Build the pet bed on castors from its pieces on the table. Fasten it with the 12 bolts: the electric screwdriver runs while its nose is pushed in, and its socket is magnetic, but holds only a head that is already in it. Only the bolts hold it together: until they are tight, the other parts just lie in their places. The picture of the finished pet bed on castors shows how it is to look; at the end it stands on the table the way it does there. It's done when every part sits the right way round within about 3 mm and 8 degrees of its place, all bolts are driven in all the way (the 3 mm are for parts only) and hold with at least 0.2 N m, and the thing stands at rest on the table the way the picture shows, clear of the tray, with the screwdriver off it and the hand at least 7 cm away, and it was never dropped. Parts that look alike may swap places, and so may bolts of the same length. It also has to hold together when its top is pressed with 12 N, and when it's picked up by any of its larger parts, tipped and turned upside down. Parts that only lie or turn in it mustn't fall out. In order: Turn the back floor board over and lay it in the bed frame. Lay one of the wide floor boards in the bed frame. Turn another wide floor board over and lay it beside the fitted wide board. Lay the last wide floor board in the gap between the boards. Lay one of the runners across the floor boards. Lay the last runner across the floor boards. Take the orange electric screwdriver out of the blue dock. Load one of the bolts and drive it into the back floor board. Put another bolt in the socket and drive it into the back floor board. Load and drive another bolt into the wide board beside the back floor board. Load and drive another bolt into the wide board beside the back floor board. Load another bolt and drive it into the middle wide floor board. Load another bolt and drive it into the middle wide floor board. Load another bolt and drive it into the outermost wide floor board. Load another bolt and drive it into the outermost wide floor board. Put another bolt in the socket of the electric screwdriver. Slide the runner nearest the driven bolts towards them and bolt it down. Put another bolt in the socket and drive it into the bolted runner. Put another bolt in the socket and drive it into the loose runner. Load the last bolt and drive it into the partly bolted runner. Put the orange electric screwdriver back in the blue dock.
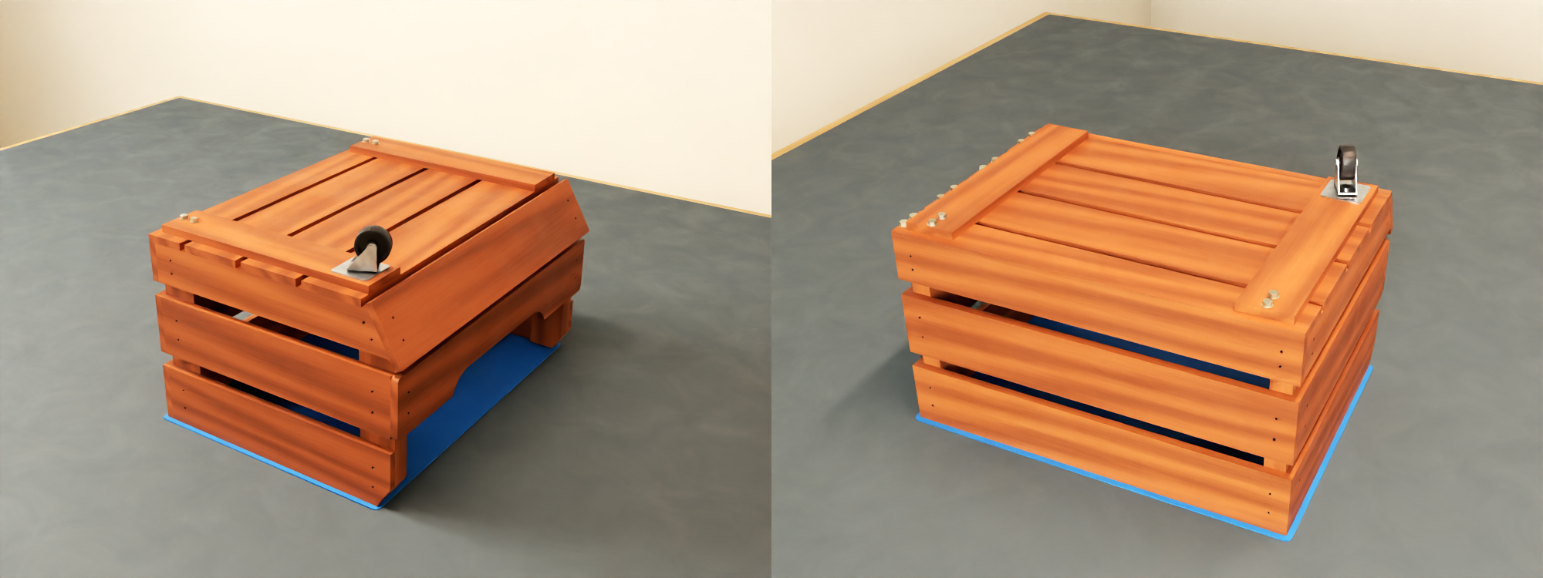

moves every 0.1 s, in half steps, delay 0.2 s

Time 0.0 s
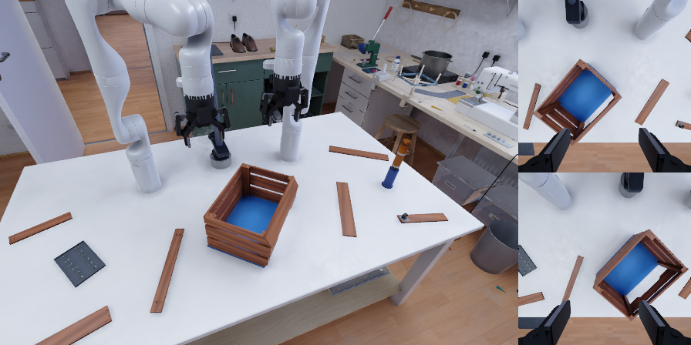C540 R463608414500600500594500534086e395524453 L520603436500600500594500534085e546524510

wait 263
R498502496 L502502502500496500500
R495508493500502500500 L508504503500490500500
R487524479500504500500 L523512503500476500500
R481540464500506500500 L536520502500456500500
R472554449500510500500 L550528500500440500500
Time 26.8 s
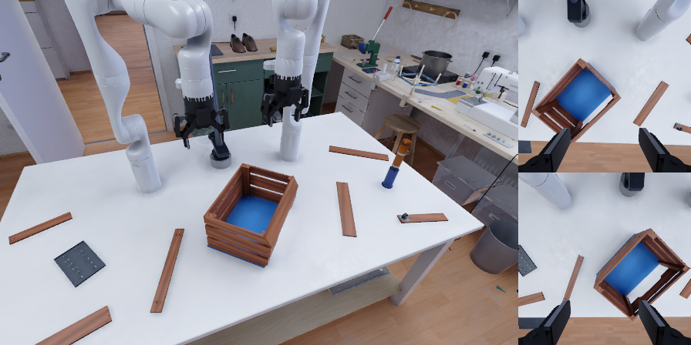C540 R462610412500600500594500533086e395524453 L522604436500600500591500542085e546523511

R467558442500512500463 L560530499500430500500
R466564438500512500500 L565532502500426500500
R470570437500512500500 L563530506500428500500
R470572437500510500500 L564530510498426500500
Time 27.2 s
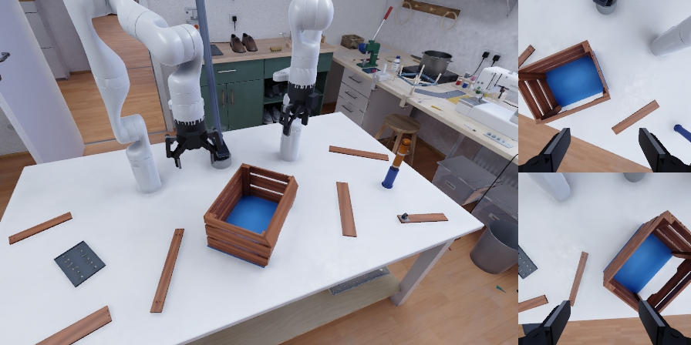C540 R456623400500600500597500525081e396525448 L535611436500600500559500581085e546523513

R466572436498510498500 L566532514498424500500
R466570434498512498500 L569534518500424500500
R466572434500512500500 L571534519500426500500
R464572434500512500500 L569534522500426500500
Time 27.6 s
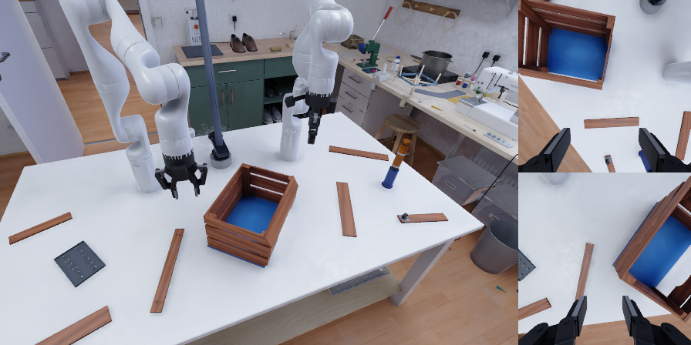C540 R449637388500600500598500519049e398526441 L547617438500600500514500599085e546523516

R463568432498512500500 L567532524500426498500
R462568434498512498500 L560530525500430498500
R462572436498512498500 L549526522498440500500
R460572438498512500500 L534518516500458500500
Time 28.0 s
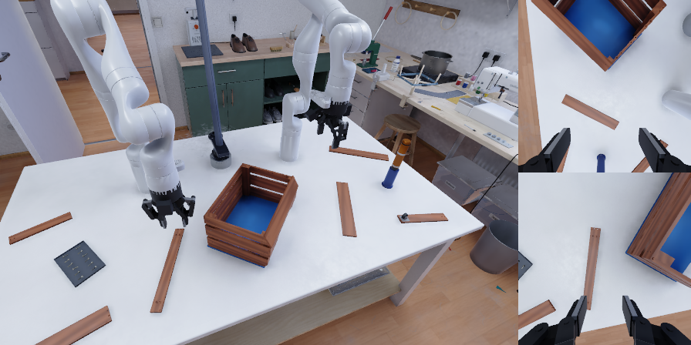C540 R442652374500600500600500510049e400531428 L562624443500600500459500591085e546523517

R462566440500512500500 L518510512500478498500
R467558444498512500500 L505504505500492498500
R472554451498510500500 L502500502
R484540468 L500500500500500500500
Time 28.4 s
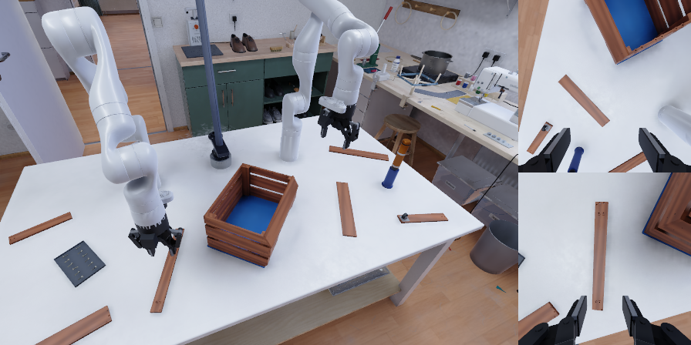C540 R432668359500600500600500499049e401539412 L568628446500600500436500577085e546523518

R489522477500504500500
R499506488 L500500500
hold
hold
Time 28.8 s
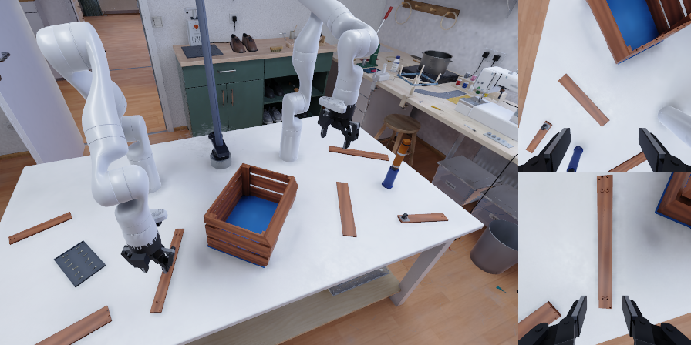C540 R430674354500600501600500496049e401543406 L568628446500600500436500577085e546523518

hold
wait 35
R500502502
R499504506
R500510516500500498500e503494510
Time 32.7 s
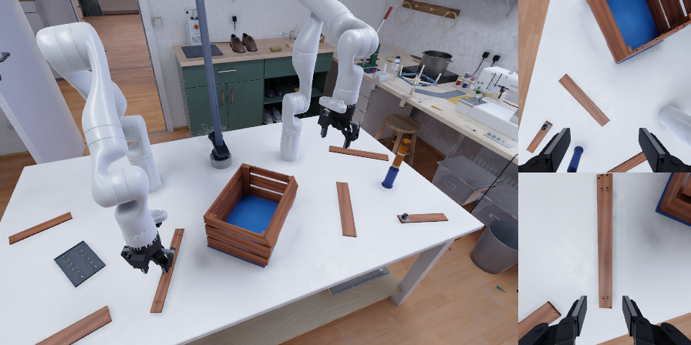C540 R430674354500600500600500496049e401543406 L568627446500600500436500577085e546523518

R501520540498500496500
R502532564500498496500
R502544584499498494500
R501550591499500492500
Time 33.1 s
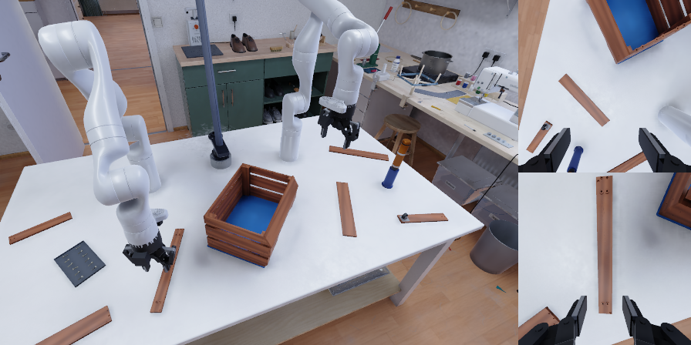C540 R430678360501600500600499496049e401541408 L568627446500600500436500577085e546523518

R503552586499500494500
R503548574499500494500
R503544554
R500536532
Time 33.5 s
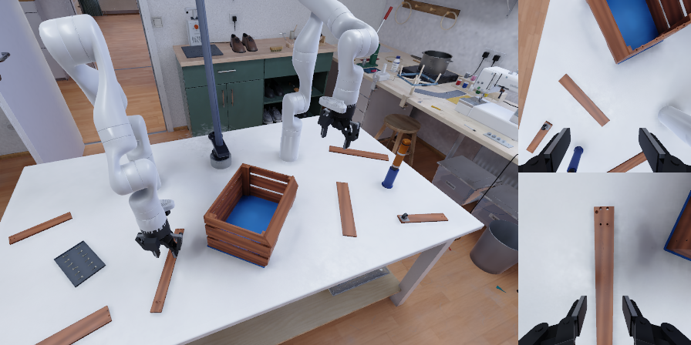C540 R430687376505600499600495497049e402540410 L568628446500600500436500577085e546523518

R502526514
R501518506
R500510502
hold
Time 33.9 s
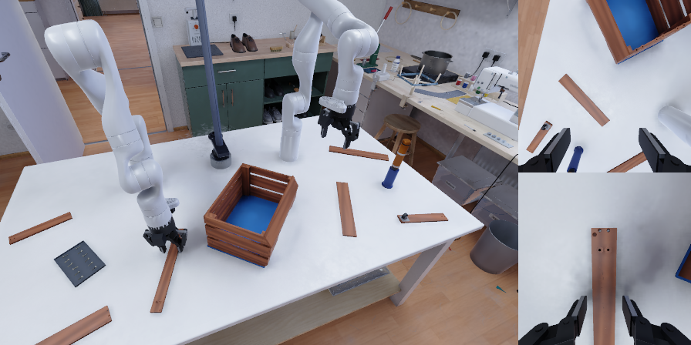C540 R431696384507600499600493497049e405543407 L568627446500600500436500577085e546523518

hold
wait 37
R500500500500500500460
R500500500500500500460
R500500500500500500460
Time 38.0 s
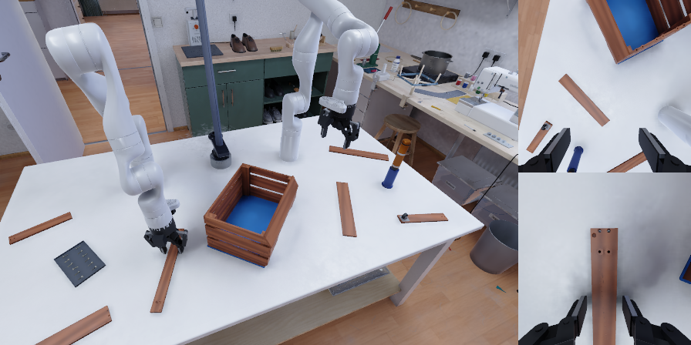C540 R431696384507600499600493497049e405543406 L568627446500600500436500577085e546523518

hold
R500500500500500500490
R500500500500500500490
R500500500500500498490
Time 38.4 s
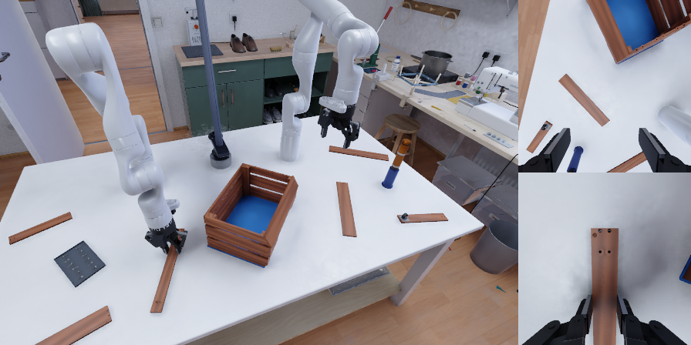C540 R431696384507600499600493497031e405543406 L568627446500600500436500577085e546523518

hold
R500500500500500500500
hold
hold
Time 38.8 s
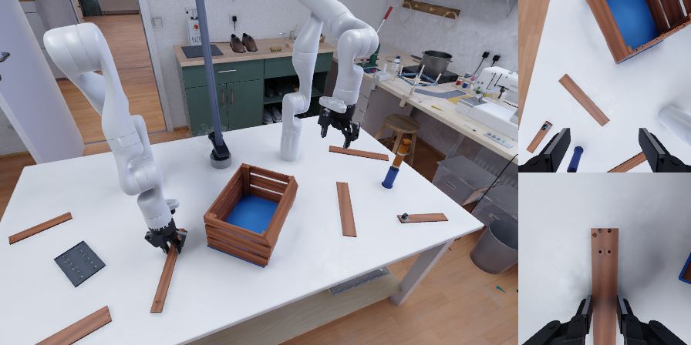C540 R431696384508600499600492497031e404543406 L568627446500600500436500577085e546523518

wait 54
R500496500
R498492500
R500476500500502500500
R500458500500504500500
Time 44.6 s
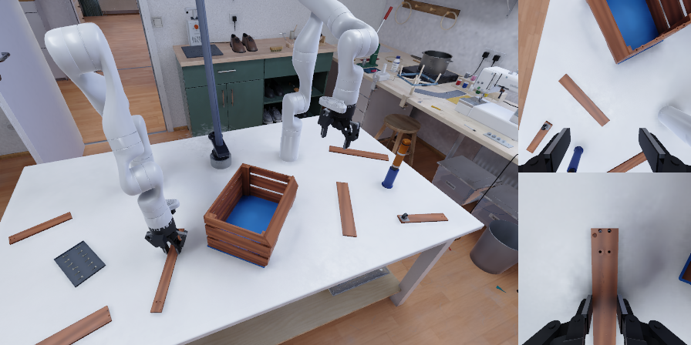C540 R431696384507600499600493497031e404543407 L568627446500600500436500577085e546523518

R504436498502510498500e476464551
R504420501503516496500
R508404501505524493500
R512400502507532491500
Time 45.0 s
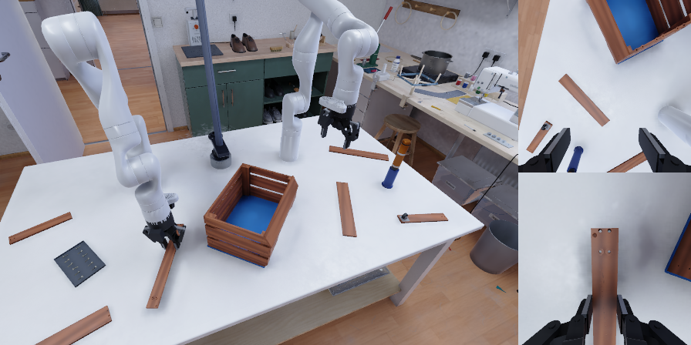C540 R431685384508600499599492492031e399536417 L568628446500600500436500577085e546523518

R521400505513546488500
R526404511517560488500
R530420510521566487500e499482555
R530440510522568485500
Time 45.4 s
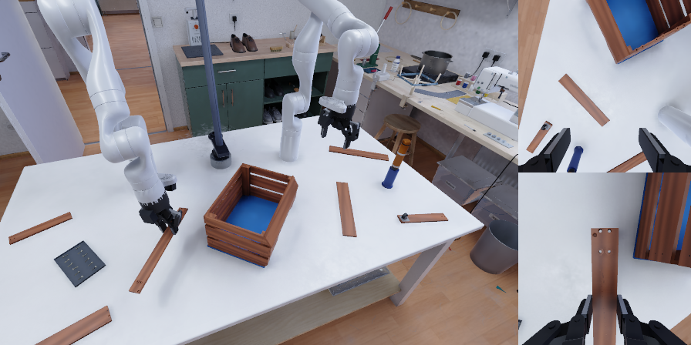C540 R434664385515599502592487463031e393528433 L568628446500600500436500577085e546523518

R531458510524568485500
R532470512525568487500
R530478510527566489500
R530482512531566488500
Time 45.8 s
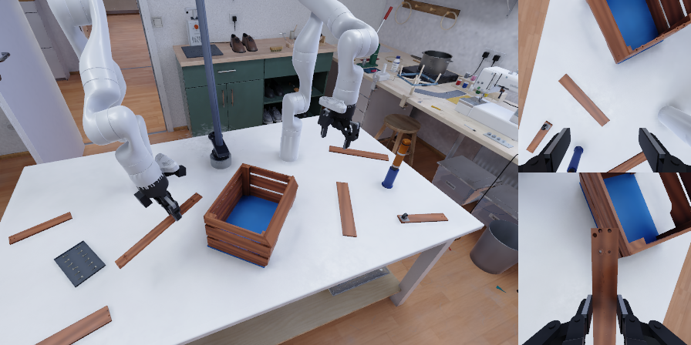C540 R441652388527596507560489421031e393527439 L568628446500600500436500577085e546523518

R528484511533568490500
R528486513533566492500
R528486513533562492500
R528484511535560492500
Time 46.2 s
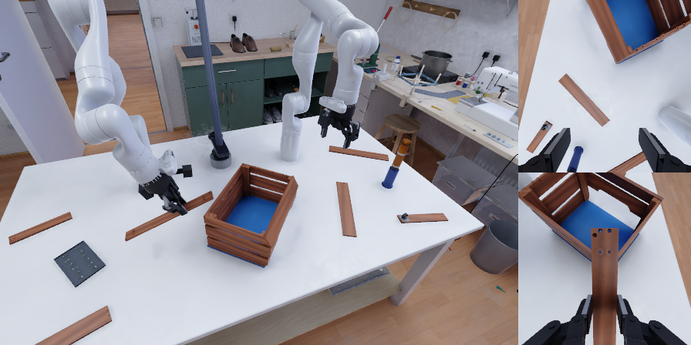C540 R447648390539591512514507401031e393527439 L568627446500600500436500577085e546523518

R525482509537560493500
R525482509540558495500
R526482511540554495500
R526484511540552495500
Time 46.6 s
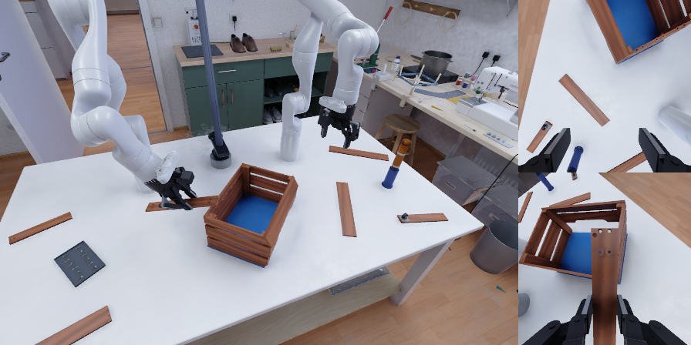C540 R452644393550586515470533410031e394527439 L568627446500600500436500577085e546523518

R526486511542550495500
R526484511544550497500
R524482511544548499500
R525484509544546499500
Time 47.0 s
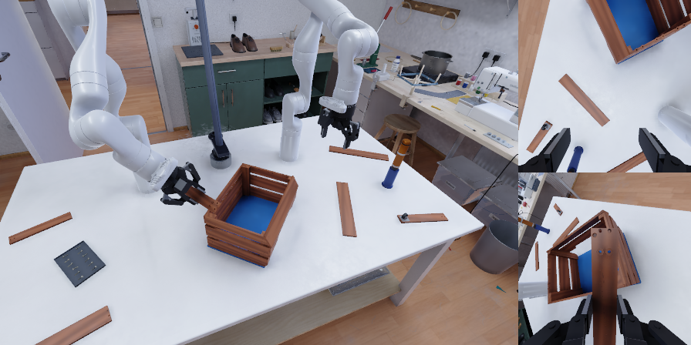C540 R458641395559578519442558442031e394527437 L568627446500600500436500577085e546523518

R526486511546546498500
R526484511546544498500
R523482509548542498500
R521482509548540500500
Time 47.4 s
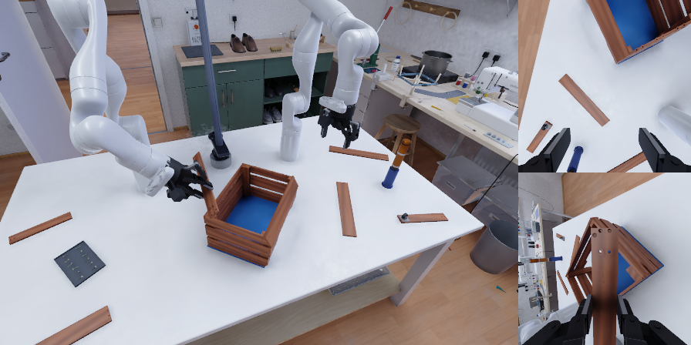C540 R464637397567571522430570488031e395528435 L568627446500600500436500577085e546523518

R521484509550538500500
R521482509550538500500
R521484507553536502500 L498500498500500502500
R523484507553534502500 L497498494499498504500
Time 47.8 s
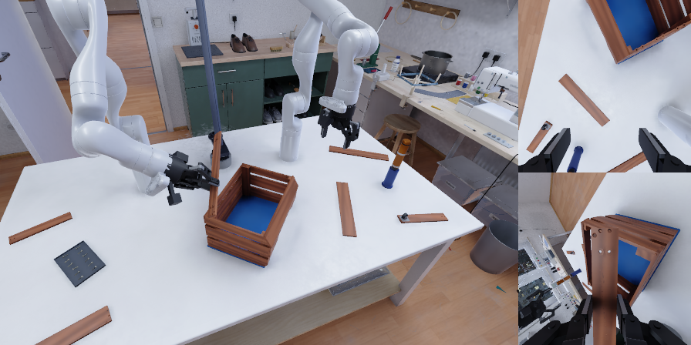C540 R468634399575562525433566535031e396529433 L568627446500600500436500577085e546523518

R525486507555534501500 L497498490499494506500
R525484507555532501500 L485496480496488515500
R523484507555530503500 L476494467493480523500
R523484509555528503500 L471490459492476529500
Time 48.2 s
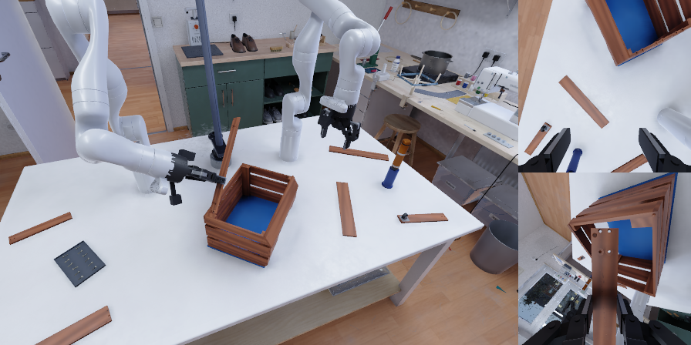C540 R474630401581552527447543573031e398530429 L567627445496600499434498575085e547523516

R523484509555526503500 L465492458493472537500
R526484511555524503500 L459492459493470541500e531504476
R523484509557524503500e522510485 L456488455495470543463
R524484511559524503500 L456484453498470547500
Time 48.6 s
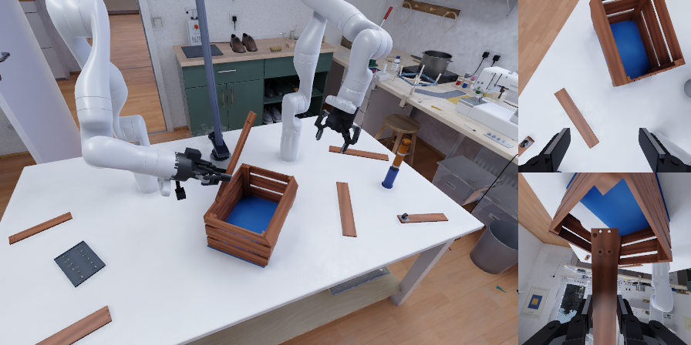C540 R479627403585543529465507593031e399531426 L560625436475596491422485561085e551524511

R521482509559522503500 L459484449498470549500
R524482511559518505500 L461484448500472548500
R524484511559516505500 L462486450504474548500
R524484511559516505500 L462488452506474550500
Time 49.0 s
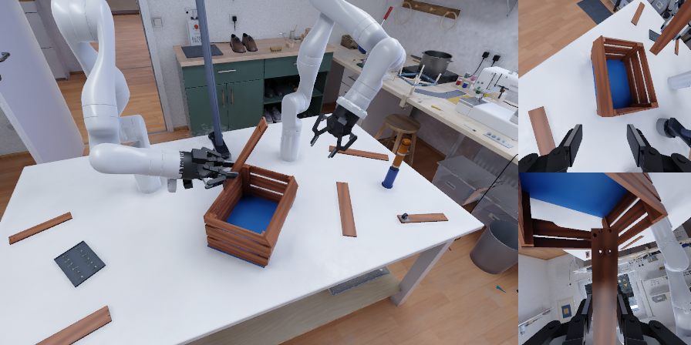C540 R484623405590532531481465592031e403533423 L551622426448583481420460544048e559526504

R521484509561514505500 L464488450506476550500
R523484507561512505500 L464488450508478549500
R523482505561512503500 L464486450510482551500
R521482507559510505500 L462486450510484551500
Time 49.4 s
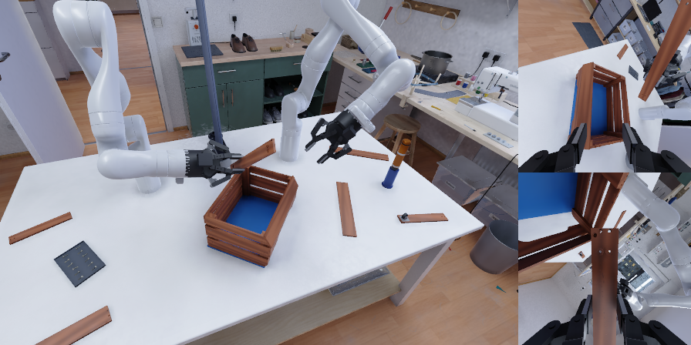C540 R489620407592521533493427568031e405535419 L543619416426562474432432528048e569530494

R519482510559508505500 L462484450512484551500e560540450
R521484509561506505500 L457482447515486557500
R523486507561504505500 L452482441518488562500
R519488506545502503500 L447486446515492559500
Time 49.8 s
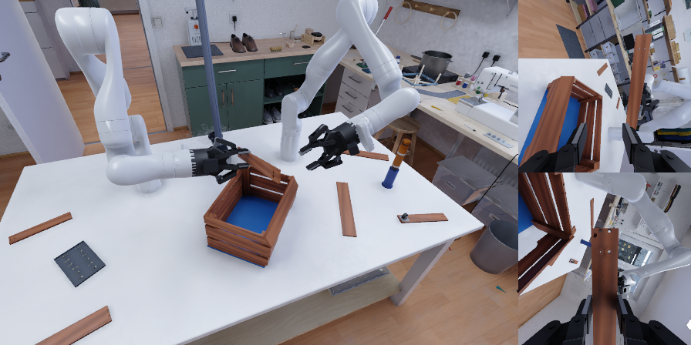C540 R493616408594512533499406535031e407537417 L535617406413539469455412515048e577536485

R510492503524502501500 L446490454512496549500
R504496501510500501500 L451494466508498531500
L457498475504498516500
R500500500500500500500 L470498486
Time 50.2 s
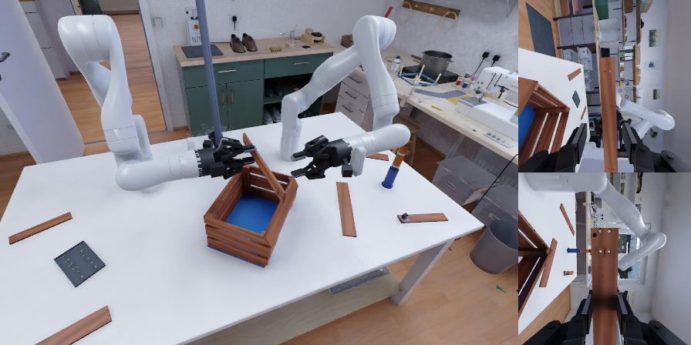C540 R497614410594503533503400501031e409540413 L524614394406504467496400501048e589550468

L483502494
hold
hold
L500500500500500500500
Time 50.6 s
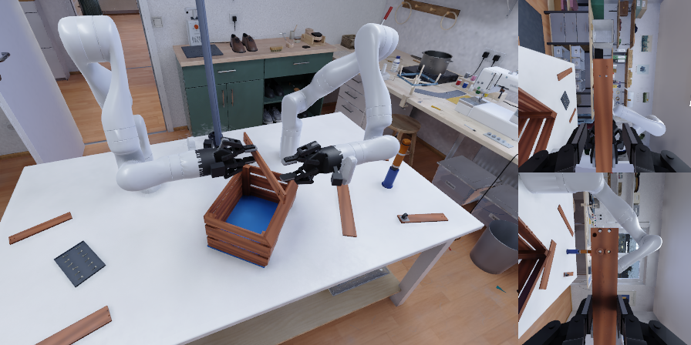C540 R497614410594503533503400501031e409540413 L519613391406500466500400500048e588551466

hold
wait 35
L496500499
L492500497
L483500494
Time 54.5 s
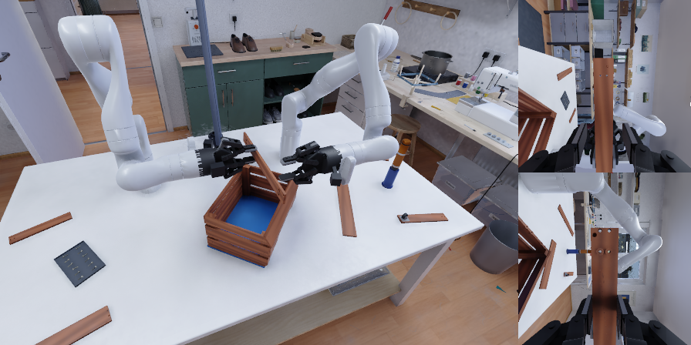C540 R497614410594503533503400501031e409540413 L518613391406500466500400500048e588551466

L478502489500498500500
L472504487
L472504489500498500500
L479502493500498500500
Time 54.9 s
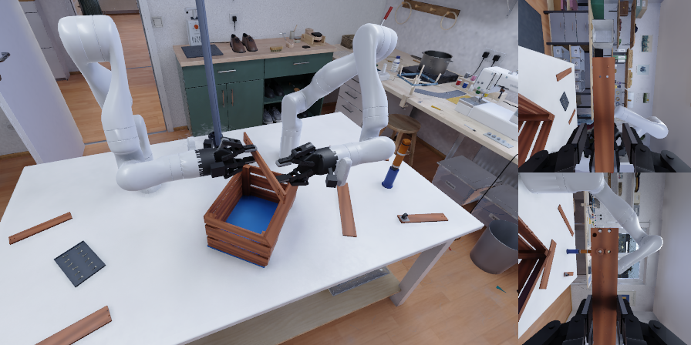C540 R497614410594503533503400501031e409540413 L514614389406500466500400500048e586551465

L487500492
L491500495
hold
hold
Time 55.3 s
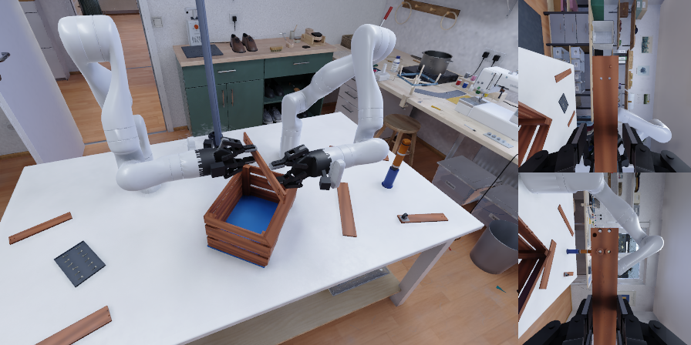C540 R497614410594503533503400501031e409540413 L510614388406500465500400500048e585551464

L500500500
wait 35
L500500500500500500460
L500500500500500500460
L500500500500500500460
hold
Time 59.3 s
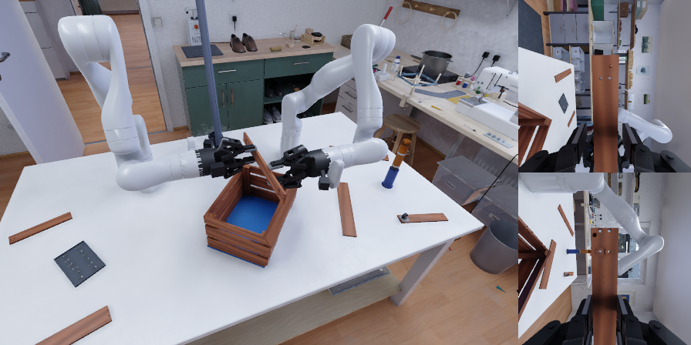C540 R497614410594503533503400501031e409540413 L510614388406500465500400500048e585551464

L500502500500500500468
hold
hold
L500500500
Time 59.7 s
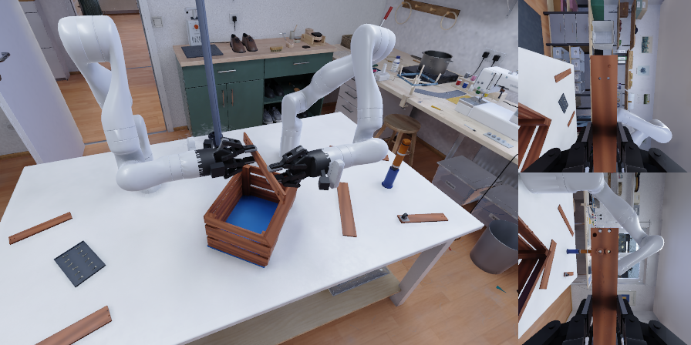C540 R497614410594503533503400501031e409540413 L510614388406500465500400500031e585552463

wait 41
R500500500500500498517
hold
hold
R500500500
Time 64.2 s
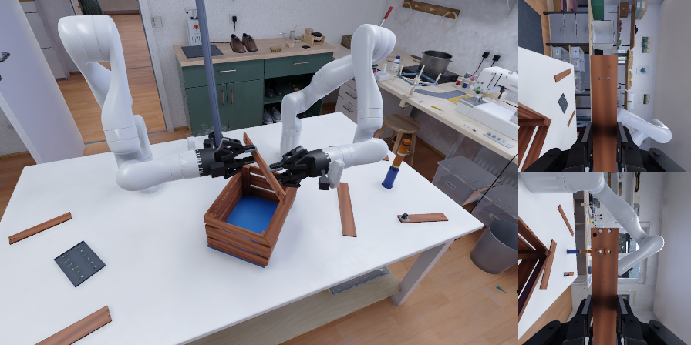C540 R497614410594503533503400500032e409540412 L510614388406501465499400500031e585551464

hold
hold
hold
hold
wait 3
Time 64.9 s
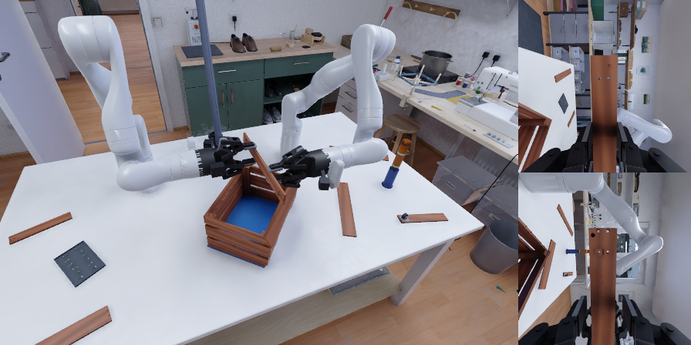C540 R497613410594502533502400501048e409540412 L510614388406500465500400500031e585551463

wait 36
R498500500
R494500499
R483500496 L502498502
R460498489e488496499 L506498503
R443498481494500501500 L507500507500500496500
R439502477484500500500 L501508510501500488500
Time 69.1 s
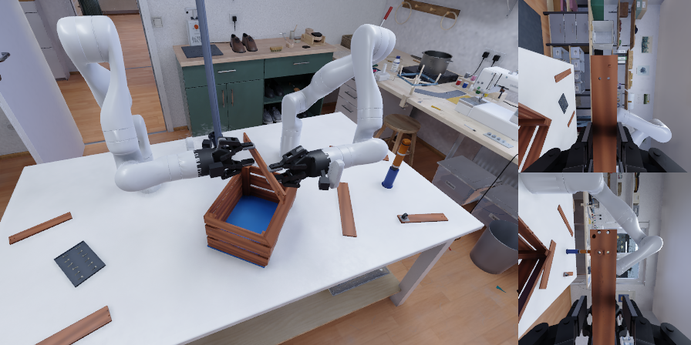C540 R494614409594502533502400501048e407540412 L510614388406500465500400500031e585551464

R445504481470498500500 L488516514499500476500
R456506483450494500500 L468526520497502458500
R466506486434492500500 L451534526495506444500
R470506488426488501500 L443540529496508434500
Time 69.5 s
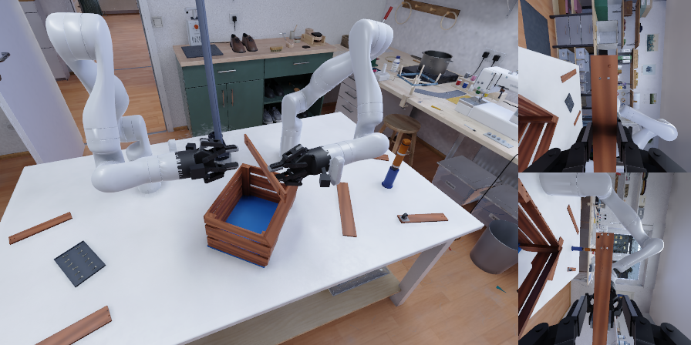C540 R482614405594508532502402517048e401537415 L509617390407512465487401501031e578544469

R472506487428486501500 L447542529498510434500
R474506489436486502500 L453536526499510440500
R479508491444486501500 L461532523499512446500
R481506492450484502500 L461526523500512450500
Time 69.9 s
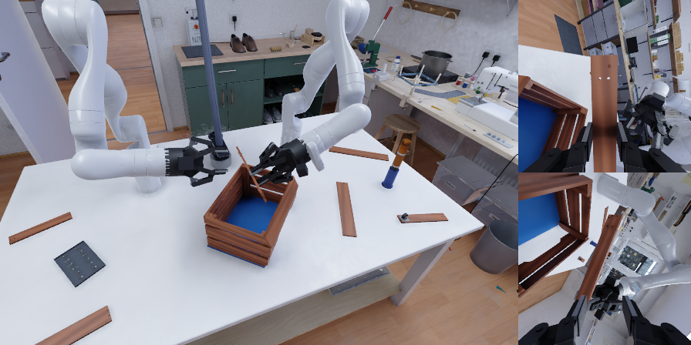C540 R476615403592523532499420560048e399533422 L499624396417546469450414506031e563535478

R481506492452484502500 L462526521502512453500e424484523
R481504494454482502500 L464526521503514457500e419490514
R481506492454482502500 L464526521503516457500e422496508
R481506492454480502500 L463526523505516457500e422502504
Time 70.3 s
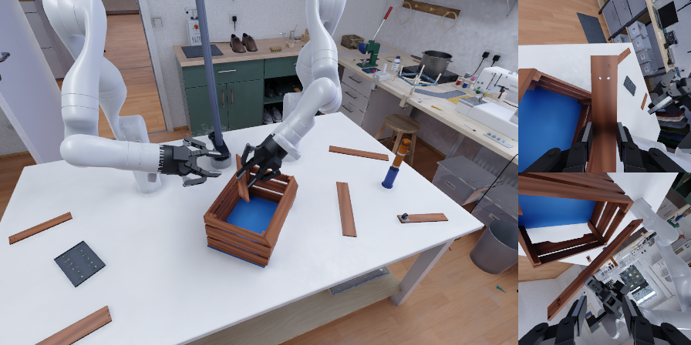C540 R471617401587538531490453588048e396529430 L490631401439575477421440513031e544529486

R479506493454478504500 L463528523506516455500e419508496
R479508493454476504500 L463534523508518455500
R477506493450472502500 L459542525510522452500
R475506493446470503500 L459550525512522450500
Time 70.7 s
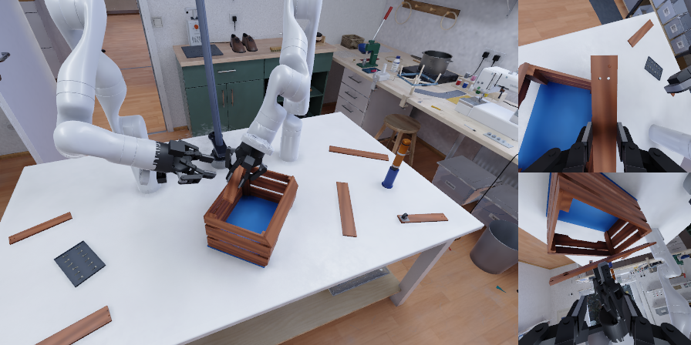C540 R467618399583548529477481595048e395528434 L483636405459590484410462521031e532530486

R473504491444464505500 L461558523513520456500
R473506491442458507500 L468560520512516464500
R474504489440454505500 L478556517509512477500
R477504493440450505500 L480546515506510485500e449528482
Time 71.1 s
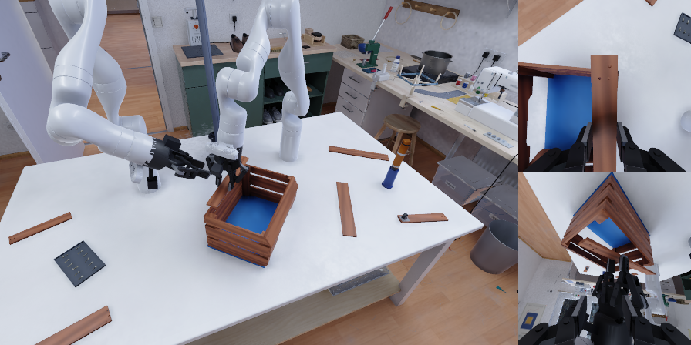C540 R460620397573563526452521585048e393526442 L475646409491599495406493534031e512538478

R475508491444448507500 L491532509505508489500
R470510490447446509500 L500516504
R468506488449444508500
R469506490453442510500
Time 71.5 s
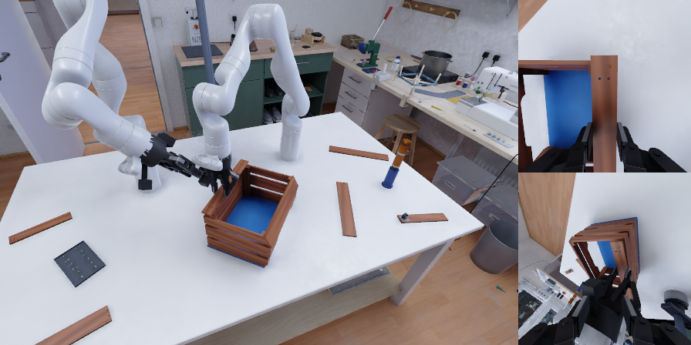C540 R455622395561576521425547546048e392525447 L472654411500600499408501539031e505542476

R470508490455440512500
R470510488457438513500
R468508486459438513500
R468508488464436515500
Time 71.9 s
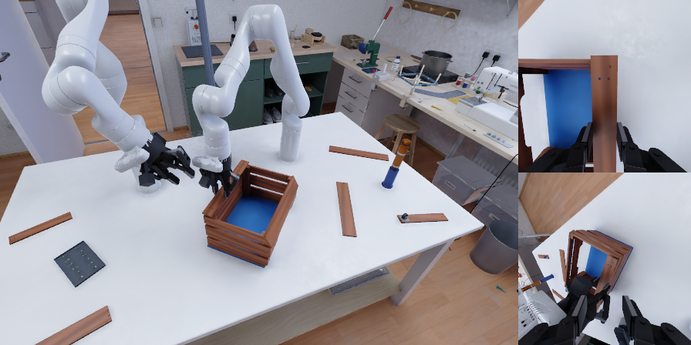C540 R449623393549586517413550499048e391524450 L472654412500600499408500539031e505542475

R468508488466434516500
R470510490470432518500
R470508490472432518500
R473510491476432519500
